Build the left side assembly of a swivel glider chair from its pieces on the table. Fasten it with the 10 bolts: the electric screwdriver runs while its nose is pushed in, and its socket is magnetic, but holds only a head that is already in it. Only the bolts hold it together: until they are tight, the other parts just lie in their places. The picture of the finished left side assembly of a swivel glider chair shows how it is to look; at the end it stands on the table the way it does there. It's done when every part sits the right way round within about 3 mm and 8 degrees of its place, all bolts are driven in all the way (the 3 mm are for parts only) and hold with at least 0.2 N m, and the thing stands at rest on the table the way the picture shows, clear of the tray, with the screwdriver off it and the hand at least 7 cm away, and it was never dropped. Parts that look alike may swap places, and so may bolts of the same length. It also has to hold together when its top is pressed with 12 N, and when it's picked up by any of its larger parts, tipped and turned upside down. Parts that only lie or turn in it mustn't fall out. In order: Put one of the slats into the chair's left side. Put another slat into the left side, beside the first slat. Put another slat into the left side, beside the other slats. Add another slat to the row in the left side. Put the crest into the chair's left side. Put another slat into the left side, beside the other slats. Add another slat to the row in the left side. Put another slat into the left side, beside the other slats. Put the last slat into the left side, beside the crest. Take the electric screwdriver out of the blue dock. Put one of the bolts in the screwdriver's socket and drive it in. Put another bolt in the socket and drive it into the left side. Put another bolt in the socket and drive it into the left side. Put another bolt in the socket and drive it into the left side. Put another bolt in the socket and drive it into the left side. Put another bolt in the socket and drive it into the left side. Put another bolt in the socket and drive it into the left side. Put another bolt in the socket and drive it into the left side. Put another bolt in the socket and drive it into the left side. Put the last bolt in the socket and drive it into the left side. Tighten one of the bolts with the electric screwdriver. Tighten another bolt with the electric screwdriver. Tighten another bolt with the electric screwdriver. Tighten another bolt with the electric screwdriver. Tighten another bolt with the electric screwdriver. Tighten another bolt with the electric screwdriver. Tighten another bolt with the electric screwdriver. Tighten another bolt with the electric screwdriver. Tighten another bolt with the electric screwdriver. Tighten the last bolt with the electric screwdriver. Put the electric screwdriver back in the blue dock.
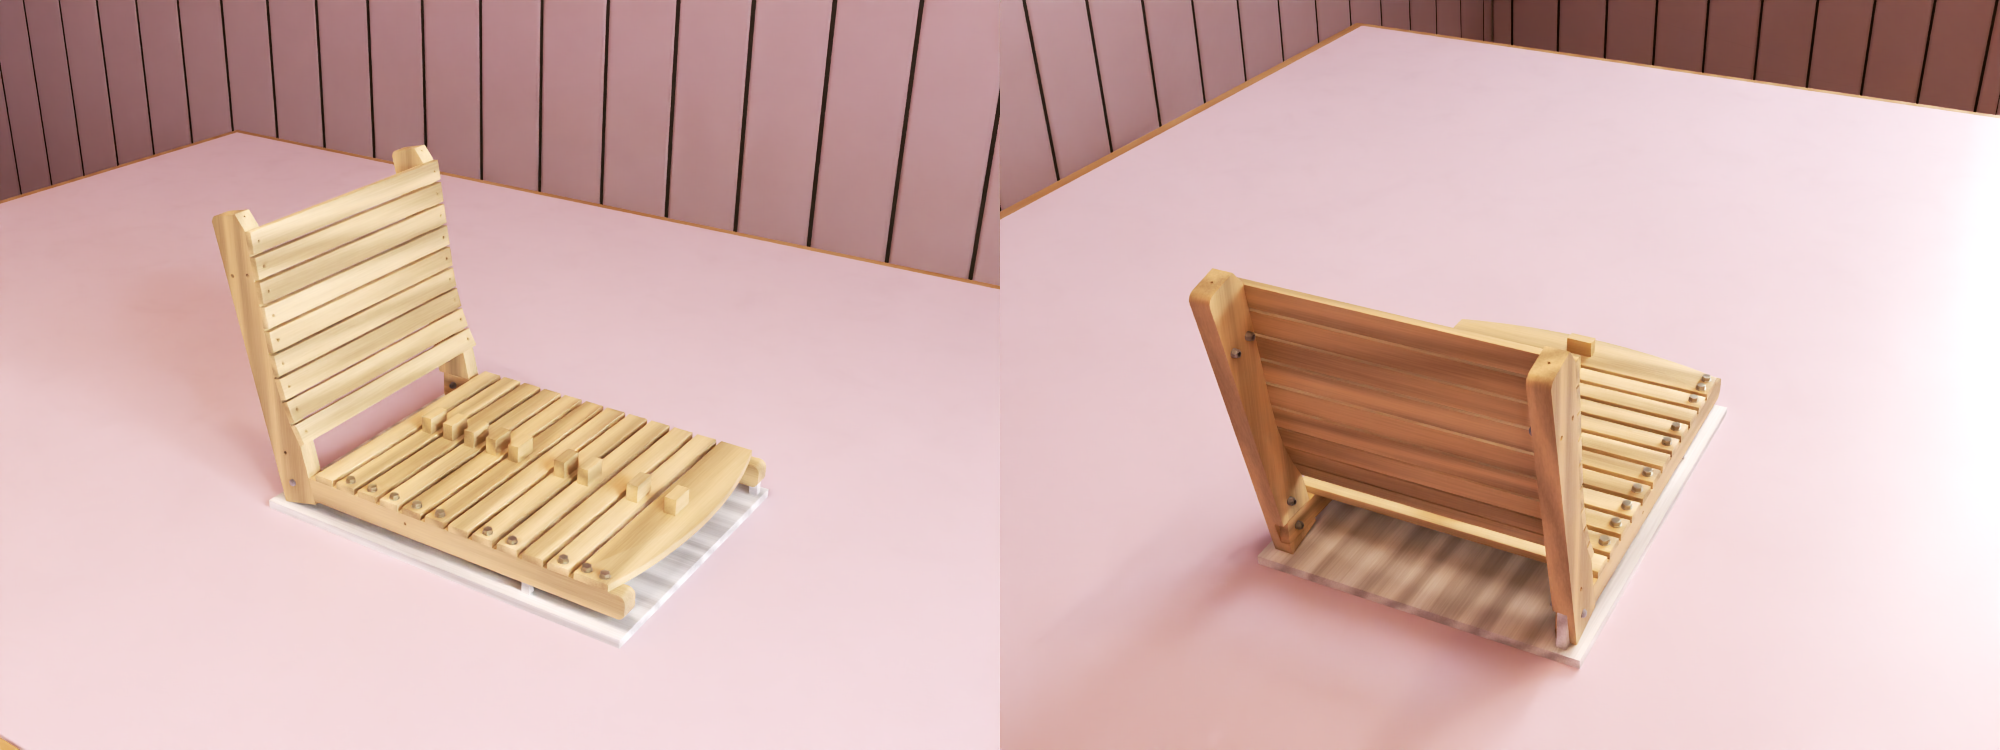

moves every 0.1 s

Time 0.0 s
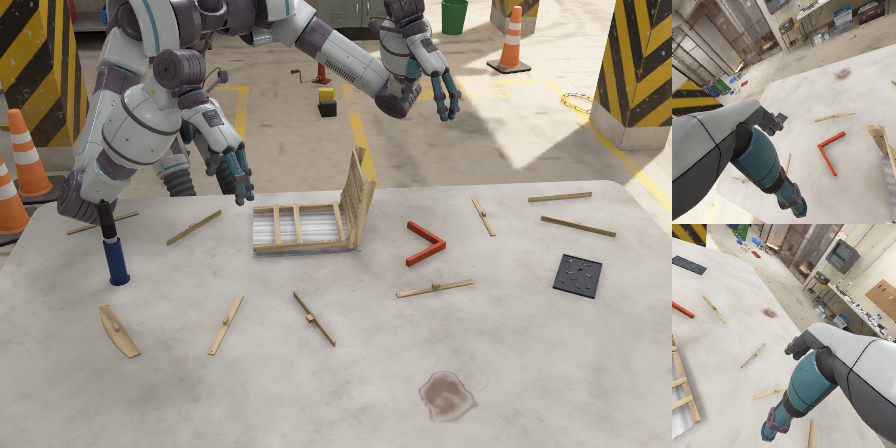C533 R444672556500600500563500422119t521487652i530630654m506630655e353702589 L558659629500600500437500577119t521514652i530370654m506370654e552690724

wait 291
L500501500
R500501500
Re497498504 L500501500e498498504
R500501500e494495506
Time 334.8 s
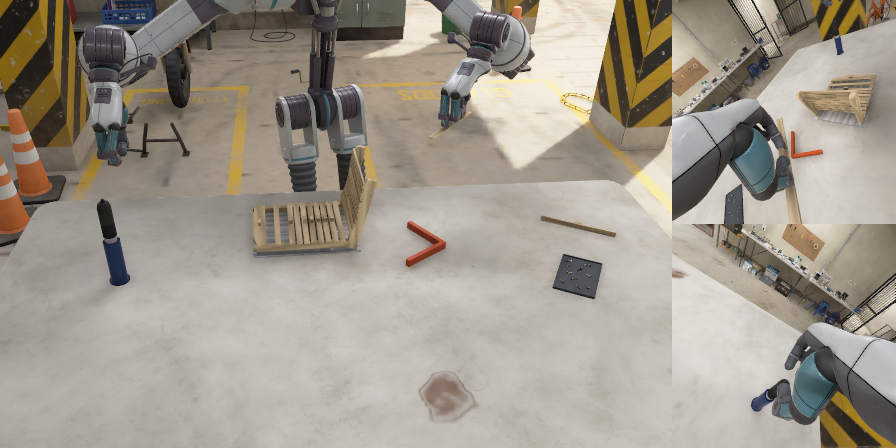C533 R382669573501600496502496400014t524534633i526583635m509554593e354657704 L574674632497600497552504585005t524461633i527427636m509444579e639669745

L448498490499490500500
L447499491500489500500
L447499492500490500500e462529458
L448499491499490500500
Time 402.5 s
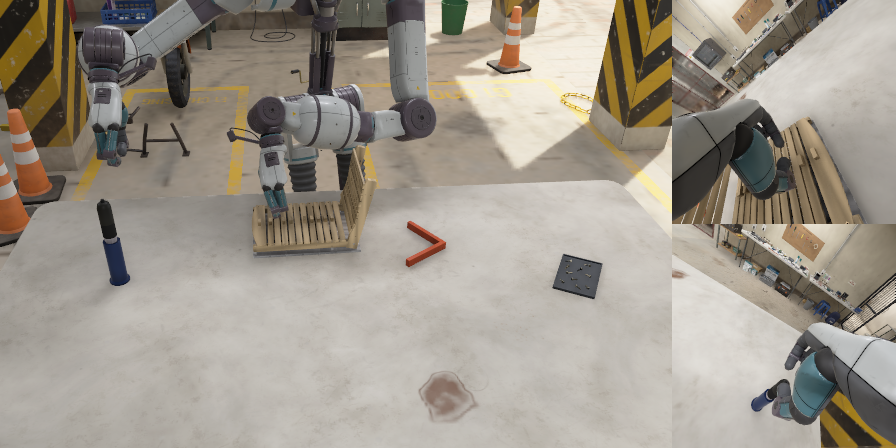C533 R382669573502600496502496400014t524534633i526583635m509554593e354657704 L466723608511599497481506598008t525463633i527422635m509446593e558694684

L529461494500498501500t500498500e532478472
L530459493500498500500t499498500e528479477
L531459493501497500500t499498500e523483483
L531458494501497500500t500497500e524482484
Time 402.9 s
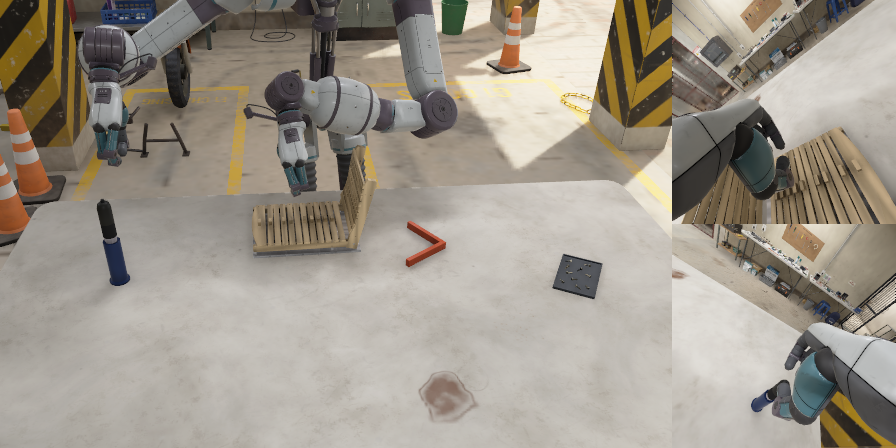C533 R382668573502600496502496400014t524534633i526583635m508554593e354657704 L477707606510599496478506597005t524461633i527425635m509446593e570685674

L533460495501497500500t500499499i500502499m500500499
L535461494501497500500t501497499i501504499m500500496e522486491
L538465494501497500500i501504499
L540467493500497500500m500500496
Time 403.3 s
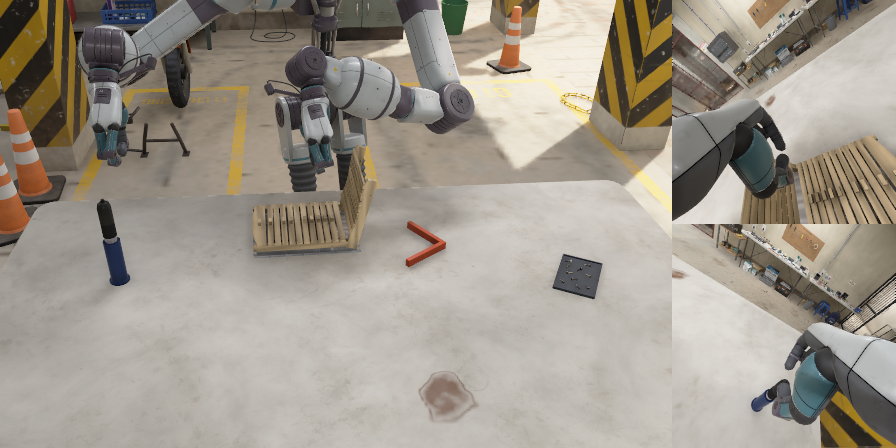C533 R382669573502600496502496400014t524534633i526583635m508554593e354657704 L495689603509600497473505596000t525458632i528429634m509446589e581679671

L542470493500496500500t499500501i499497501m500500504
L546472494500496500500e530488501
L549476493501497500500
L551481491501497500500
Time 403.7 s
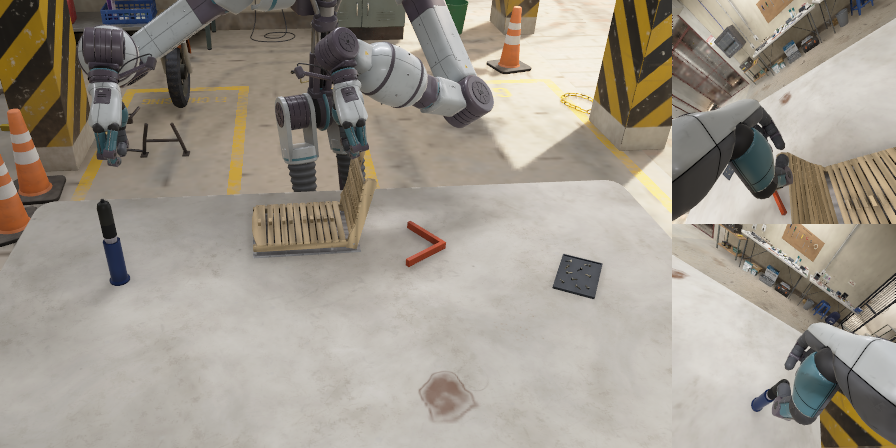C533 R382669573502600496502496400014t524534633i526583635m509554593e354657704 L512679601508600498469505595001t524458633i527426635m509446593e593675672

L551486491500496501500e534490512
L550490491500496501500
L550493491500497500500
L550496491500497500500
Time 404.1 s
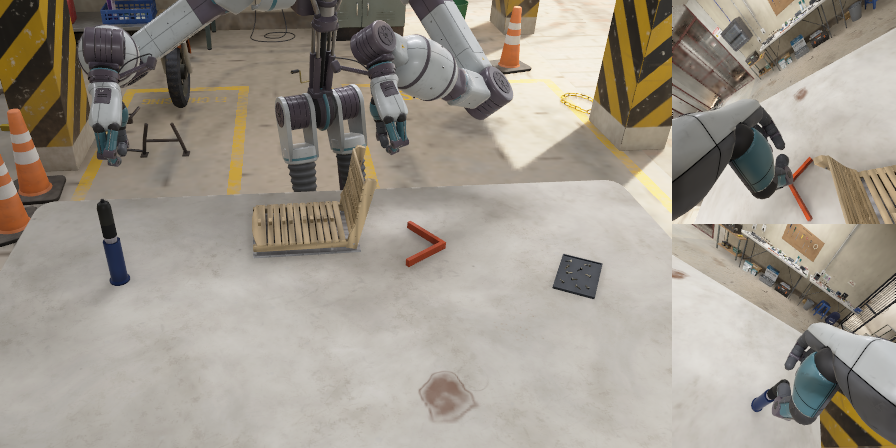C533 R382669573502600496502495400014t524534633i526583635m508554593e354657704 L537673596507600498464504593001t524458633i527426635m509446593e608671678

L551498491500496501500e531491521
L554501491500496501500
L554501491500496500500
L551502490500496500500
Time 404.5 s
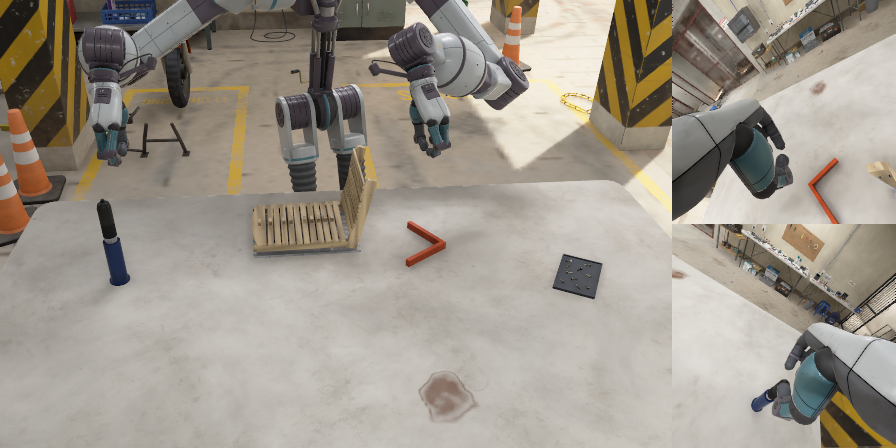C533 R382669573502600496502496400014t524534633i526583635m508554593e354657704 L557674592506600499459503591002t524458633i527426635m509446593e621668688

L551500488499496501500e524490520
L554501488499496501500
L555500490500496500500
L553499493500496501500
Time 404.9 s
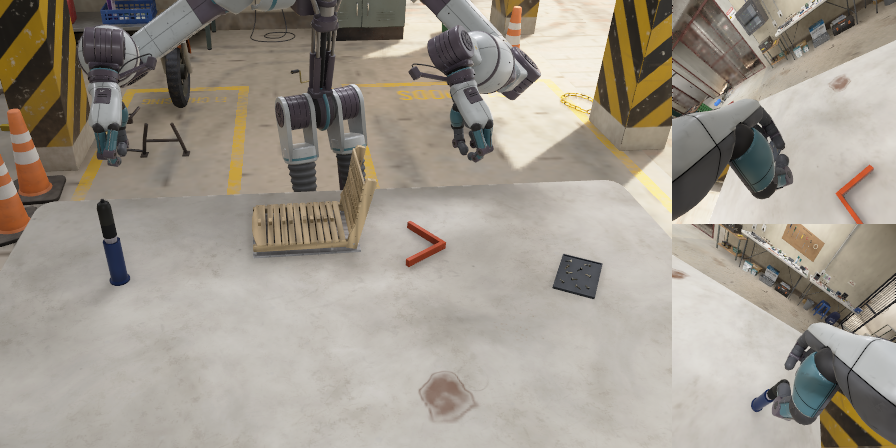C533 R382669573502600496502496400014t524534633i526583635m508554593e354657704 L583674587505600500453503588002t524458633i527426635m509446593e630663696

L551499493499497501500e520489519
L550502492499497500500
L551505491499496500500
L552506491499496501500
